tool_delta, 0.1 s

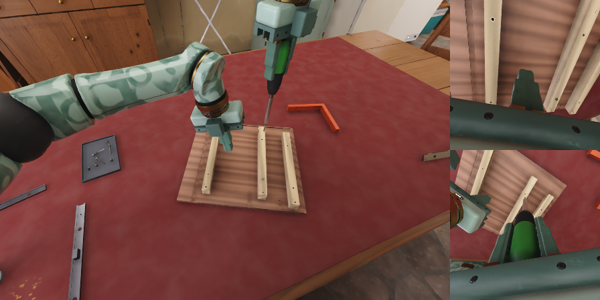R 108 205 389, 0 100 -1, 79 1 61, 30. L 8 382 334, 25 97 -5, 95 -25 -16, 0. Base. Head -8 50. Camera 1208, 0 77 64, 100 0 0

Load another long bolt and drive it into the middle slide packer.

R500500517500500500490 L500494529500500500500 B500500500 E501500
